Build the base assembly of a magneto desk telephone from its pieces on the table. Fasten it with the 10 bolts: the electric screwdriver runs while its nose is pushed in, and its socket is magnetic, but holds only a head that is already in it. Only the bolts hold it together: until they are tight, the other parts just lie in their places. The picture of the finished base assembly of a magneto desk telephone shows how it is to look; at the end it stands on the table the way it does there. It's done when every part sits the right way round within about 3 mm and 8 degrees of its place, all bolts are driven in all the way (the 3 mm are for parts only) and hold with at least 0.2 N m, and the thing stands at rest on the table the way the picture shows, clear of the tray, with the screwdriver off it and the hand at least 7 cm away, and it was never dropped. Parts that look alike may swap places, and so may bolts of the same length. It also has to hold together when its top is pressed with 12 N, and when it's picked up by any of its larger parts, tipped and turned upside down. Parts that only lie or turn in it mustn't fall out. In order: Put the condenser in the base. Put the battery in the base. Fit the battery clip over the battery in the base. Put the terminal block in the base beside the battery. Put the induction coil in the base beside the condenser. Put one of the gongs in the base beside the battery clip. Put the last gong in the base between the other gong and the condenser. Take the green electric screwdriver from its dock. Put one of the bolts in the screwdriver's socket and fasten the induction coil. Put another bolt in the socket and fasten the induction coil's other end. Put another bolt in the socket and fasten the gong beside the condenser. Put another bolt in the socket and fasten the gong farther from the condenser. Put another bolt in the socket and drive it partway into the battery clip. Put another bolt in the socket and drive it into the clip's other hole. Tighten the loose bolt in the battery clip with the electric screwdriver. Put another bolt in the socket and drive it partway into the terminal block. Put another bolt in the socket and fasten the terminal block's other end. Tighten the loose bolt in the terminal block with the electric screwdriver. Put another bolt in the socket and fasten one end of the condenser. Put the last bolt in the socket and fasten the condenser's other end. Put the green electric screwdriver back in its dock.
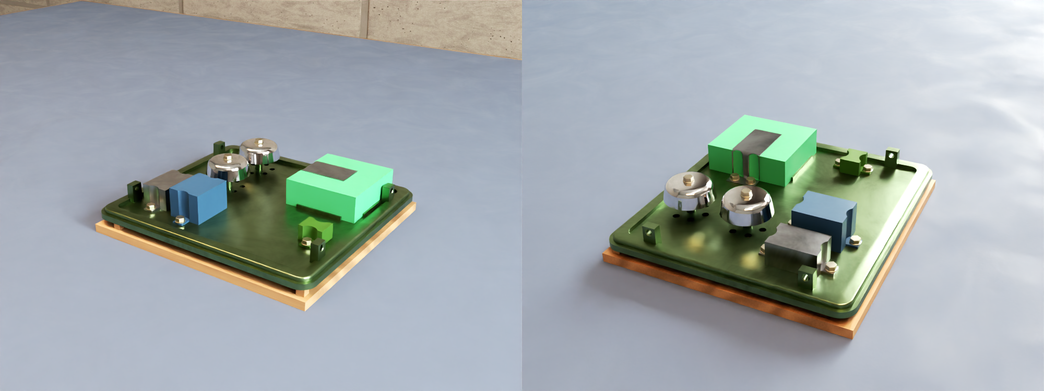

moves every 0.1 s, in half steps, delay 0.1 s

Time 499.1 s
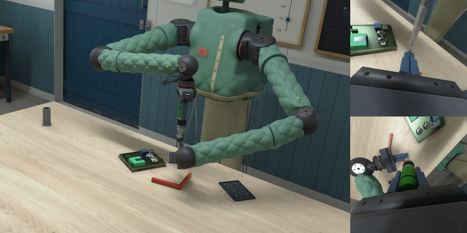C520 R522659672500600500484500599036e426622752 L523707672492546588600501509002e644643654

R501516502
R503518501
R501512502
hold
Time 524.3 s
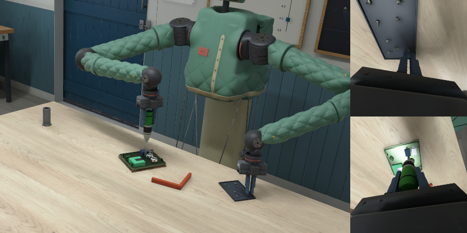C520 R486682701500600500587500550036e400636794 L596722635501598479600501508008e706615678

R499498503
R499498503
R499500503
hold
R500498504
hold
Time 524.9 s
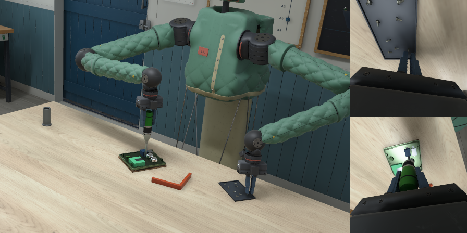C520 R486682701500600500587500550036e400636794 L596722635501598479600501508008e706615678

hold
hold
R499496503
hold
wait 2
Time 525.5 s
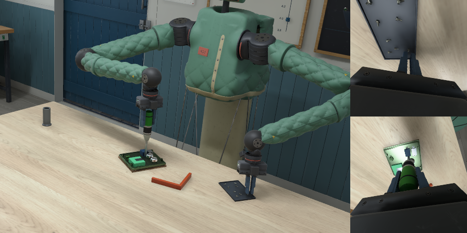C520 R486682701500600500587500550036e400636794 L596722635501598479600500508008e706615678

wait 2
Re523570499
hold
R501504504
R499502503
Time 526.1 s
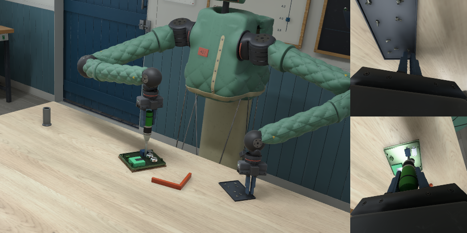C520 R486682701500600499587500550036e403645794 L596722635501598479600500508008e706615678

R500506504
R499506503
R499508503
hold
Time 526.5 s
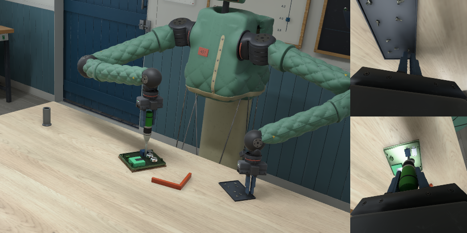C520 R486683701500600500587500550036e403645795 L596722635501598479600501508008e706615678

R499506503
R500508504
hold
R500508504
